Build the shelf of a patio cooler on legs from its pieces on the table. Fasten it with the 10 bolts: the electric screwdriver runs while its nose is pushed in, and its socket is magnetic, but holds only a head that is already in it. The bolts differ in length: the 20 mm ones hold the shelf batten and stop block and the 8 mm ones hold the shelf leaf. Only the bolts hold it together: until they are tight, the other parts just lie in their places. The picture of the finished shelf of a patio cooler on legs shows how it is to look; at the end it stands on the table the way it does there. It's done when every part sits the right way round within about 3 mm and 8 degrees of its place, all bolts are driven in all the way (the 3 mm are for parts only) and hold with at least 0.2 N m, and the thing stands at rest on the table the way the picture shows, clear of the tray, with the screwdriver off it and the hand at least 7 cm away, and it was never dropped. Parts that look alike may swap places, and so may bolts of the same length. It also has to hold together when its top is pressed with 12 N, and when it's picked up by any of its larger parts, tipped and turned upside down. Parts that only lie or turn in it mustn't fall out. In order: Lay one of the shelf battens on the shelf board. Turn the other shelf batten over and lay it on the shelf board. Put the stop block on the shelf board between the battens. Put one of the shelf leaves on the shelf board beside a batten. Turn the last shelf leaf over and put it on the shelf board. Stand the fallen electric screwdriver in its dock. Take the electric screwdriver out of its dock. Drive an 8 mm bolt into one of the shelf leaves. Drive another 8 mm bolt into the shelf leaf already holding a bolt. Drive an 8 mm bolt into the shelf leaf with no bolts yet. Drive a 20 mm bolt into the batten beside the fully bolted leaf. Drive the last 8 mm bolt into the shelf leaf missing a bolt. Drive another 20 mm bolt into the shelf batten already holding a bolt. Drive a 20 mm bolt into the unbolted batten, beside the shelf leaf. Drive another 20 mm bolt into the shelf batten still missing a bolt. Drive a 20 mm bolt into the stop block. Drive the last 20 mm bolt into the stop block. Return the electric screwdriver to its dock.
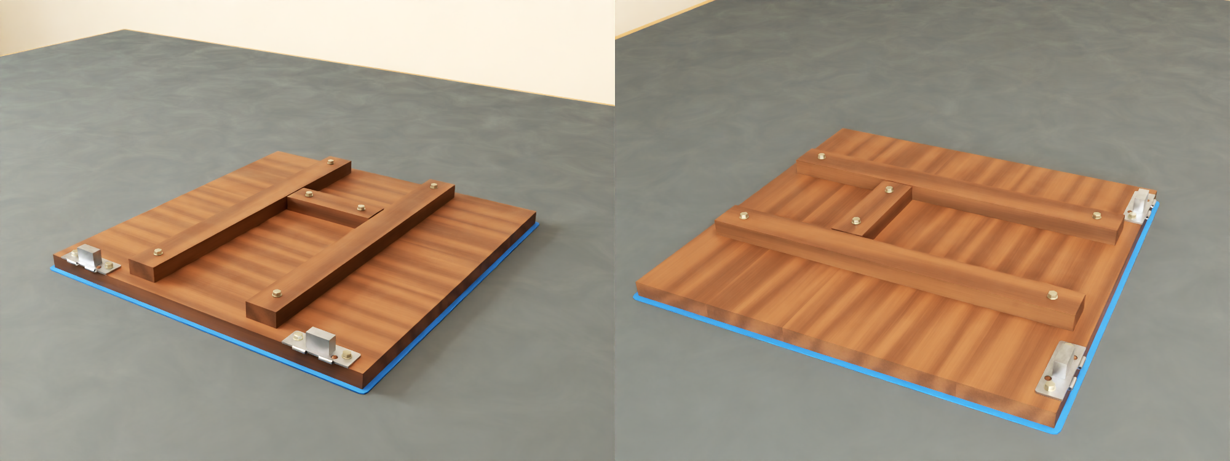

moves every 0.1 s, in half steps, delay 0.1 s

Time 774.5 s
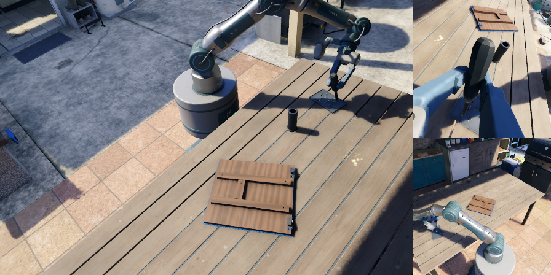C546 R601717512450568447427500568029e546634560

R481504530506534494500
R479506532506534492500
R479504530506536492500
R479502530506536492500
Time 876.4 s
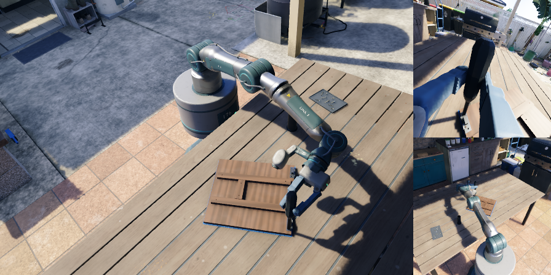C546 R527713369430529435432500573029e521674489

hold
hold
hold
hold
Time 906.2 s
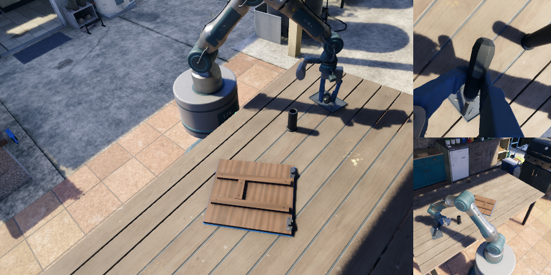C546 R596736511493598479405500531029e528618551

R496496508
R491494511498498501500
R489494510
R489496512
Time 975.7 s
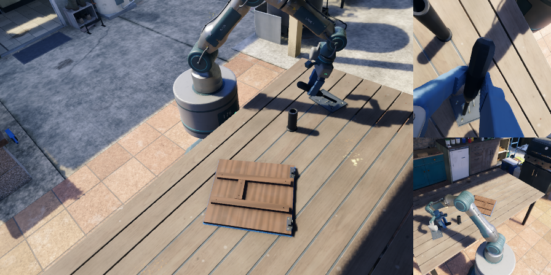C546 R583731524469595501502500600029e528618551

R505510484500488487500
R502510489499492492500
R504508494
R502504499
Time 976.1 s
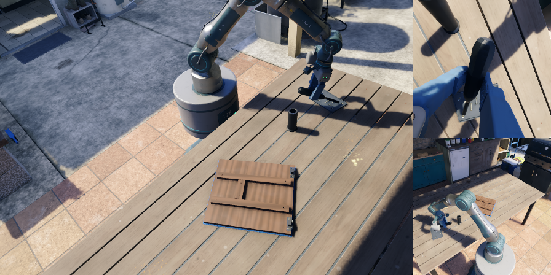C546 R585734521477597499493500600029e526617550

hold
R497496499501500497500
hold
hold
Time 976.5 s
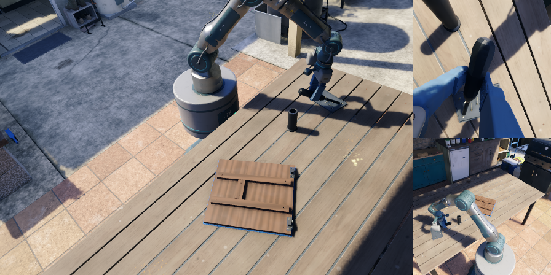C546 R585735520477597498493500600029e527617549

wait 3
R498496501
R496498501
R496500501
R498502501
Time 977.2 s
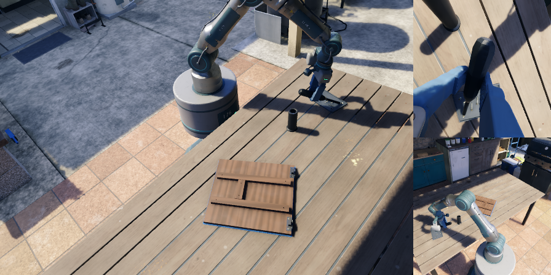C546 R585736520478597499493500600029e527617549

R498502501
hold
R496494499
hold
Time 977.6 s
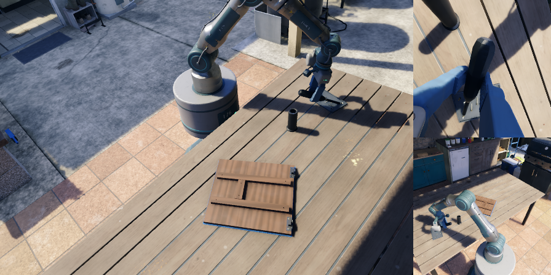C546 R585736521479598499493500600029e527617549

hold
R498496501
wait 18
R498496501
R501496502
R505496503
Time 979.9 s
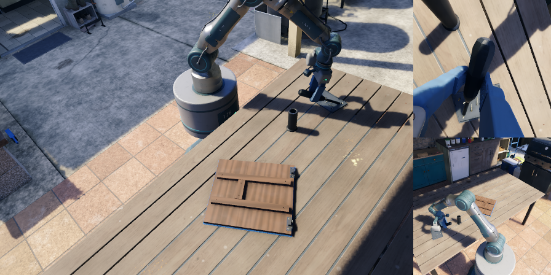C546 R585736521478598499493500600029e527618549

R510496503
R511496502
R511496502
R511498502
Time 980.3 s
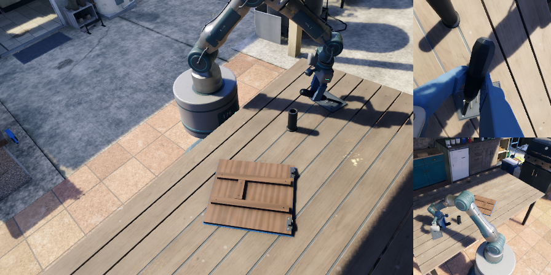C546 R587736521478598499493500600029e528618549

R508498504500504500500
R506496506500506500500
R503496509501512502500
R503498514500514500500
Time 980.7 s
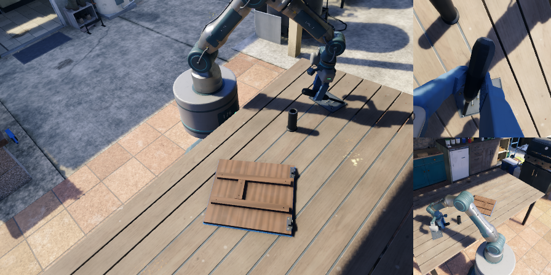C546 R590736522478598499495500600029e529620549

R500498513500514500500
R499498511501510502500
R502496506501506502500
hold
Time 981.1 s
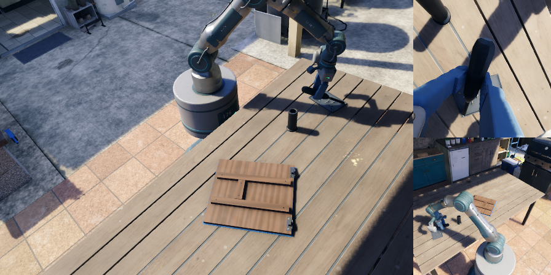C546 R590736524478598501505500600029e530620550

R500498500
hold
hold
hold
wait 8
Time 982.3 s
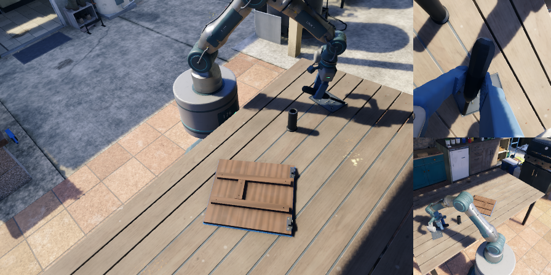C546 R591736525478598502506500600029e530620550

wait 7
R498498501499500503500
R497498497491494503500
R497500492478488503500
R497502492472484503500
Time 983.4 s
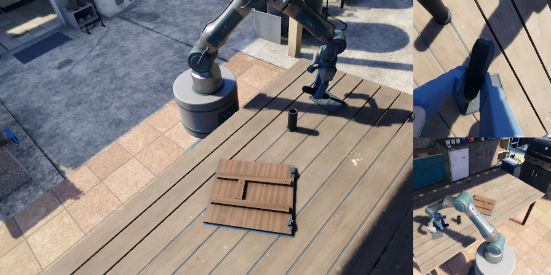C546 R591736524478598497503504600029e530620551

R497502492470484504500
R497500492470484504500
R496498495470482504500
R496498495470482504500
